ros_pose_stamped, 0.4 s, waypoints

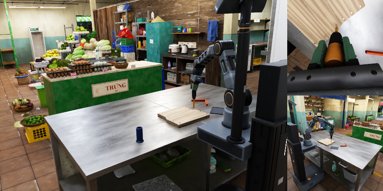R 525 -118 966, 8 18 -98, 91 -42 0, 32. Base. Camera -700 1111 1415, 81 -51 -28, -54 -84 -4
pose: {position: {x: 0.5250, y: -0.1178, z: 0.9662}, orientation: {x: -0.838, y: -0.536, z: -0.085, w: 0.055}}
gripper: {position: 0.0322}
base: {forward: 0.0000, left: 0.0000, turn_left: 0.000}

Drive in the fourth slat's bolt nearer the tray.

pose: {position: {x: 0.5294, y: -0.1134, z: 0.9672}, orientation: {x: -0.839, y: -0.535, z: -0.084, w: 0.054}}
gripper: {position: 0.0002}
